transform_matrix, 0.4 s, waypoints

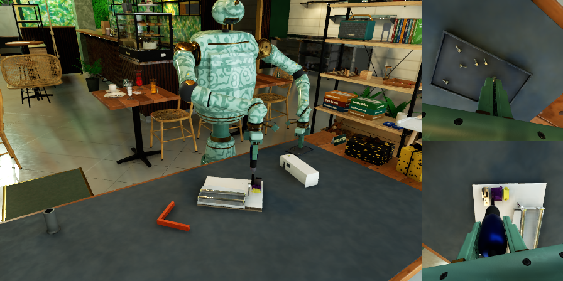R 506 -149 939, 1 0 -100, 88 -48 1, 35. L 298 377 784, 3 2 -100, -37 93 0, 2. Base. Camera 1427 -906 1505, -79 47 -39, 51 86 0
right matrix: 0.481 0.877 0.008 0.506 0.877 -0.481 -0.001 -0.149 0.003 0.007 -1.000 0.939; gripper: 0.035
left matrix: -0.927 -0.374 0.033 0.298 -0.374 0.927 0.015 0.377 -0.036 0.002 -0.999 0.784; gripper: 0.002
base: 0.000 0.000 0.000

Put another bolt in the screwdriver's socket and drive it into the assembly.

right matrix: 0.481 0.877 0.005 0.506 0.877 -0.481 -0.003 -0.150 0.000 0.006 -1.000 0.938; gripper: 0.024
left matrix: -0.927 -0.375 0.033 0.298 -0.374 0.927 0.016 0.377 -0.037 0.002 -0.999 0.801; gripper: 0.005
